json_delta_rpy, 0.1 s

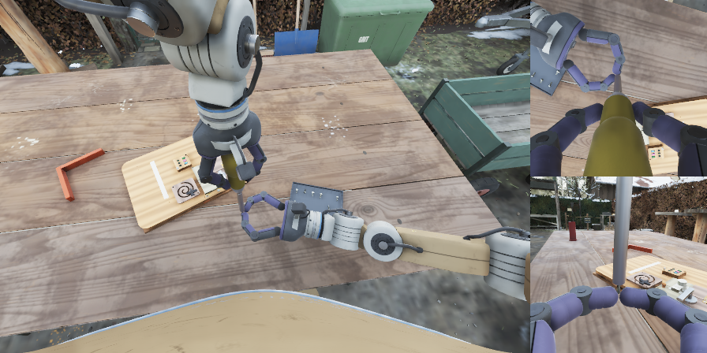R 304 53 99, 20 98 0, 98 -20 0, 1, tips 0 -9 130, 0 9 131. L 304 50 238, -2 1 -100, -41 91 2, 22, tips 0 19 146, 0 -20 146. Base. Head 0 57. Camera 93 -1 574, 54 0 -84, 0 -100 0

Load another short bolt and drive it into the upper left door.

{"right": {"position": {"x": 0.0, "y": -2.0, "z": 0.0}, "grip": 0.10, "thumb": {"thumb_x": 0.0, "thumb_y": 0.9, "thumb_z": -0.1}}, "left": {"position": {"x": 0.3, "y": 0.2, "z": 2.1}, "grip": 0.05}}
